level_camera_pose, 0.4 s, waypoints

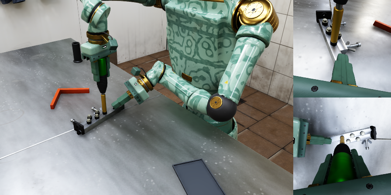R -152 434 873, 0 100 0, -62 0 -79, 36. L -117 579 915, -81 48 -33, -38 0 93, 0. Base. Camera 613, 0 51 86, 100 0 0
R462608468500600500438500421036 L471645479419548467462500593000 B500500500

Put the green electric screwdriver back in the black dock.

R462607468500600501439501421026 L471647479420550467463501593000
